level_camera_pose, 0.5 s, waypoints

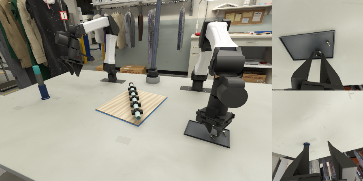R -383 254 859, -26 91 -32, 77 0 -63, 61. L 263 356 414, -12 99 -11, 66 0 -75, 26. Camera 381, -2 41 91, 100 4 0
R404564465474591468577500437061 L566589353488599489566500425026

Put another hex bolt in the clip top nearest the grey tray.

L566591354488599489566500424026
